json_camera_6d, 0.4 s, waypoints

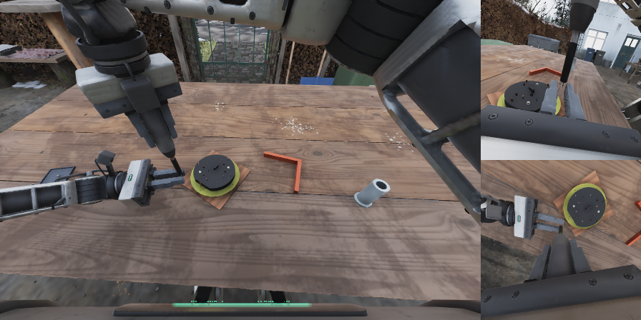R -149 -46 301, 0 64 77, 81 -45 37, 31. L -155 43 409, 99 -14 10, 17 76 -62, 13. Base. Head 0 50. Camera 450, 0 -64 -77
{"right": {"position": [-0.149, -0.046, 0.301], "rotation": [-0.583, -0.627, 0.517, 0.813, -0.449, 0.371], "gripper": 0.031}, "left": {"position": [-0.155, 0.043, 0.409], "rotation": [-0.008, -0.633, -0.774, 0.170, 0.762, -0.624], "gripper": 0.013}, "base": [0.000, 0.000, 0.000], "head": [0.000, 0.874]}

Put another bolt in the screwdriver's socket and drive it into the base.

{"right": {"position": [-0.144, -0.049, 0.300], "rotation": [-0.582, -0.631, 0.513, 0.813, -0.447, 0.373], "gripper": 0.021}, "left": {"position": [-0.155, 0.044, 0.410], "rotation": [-0.005, -0.633, -0.774, 0.170, 0.763, -0.624], "gripper": 0.013}, "base": [0.000, 0.000, 0.000], "head": [-0.001, 0.872]}
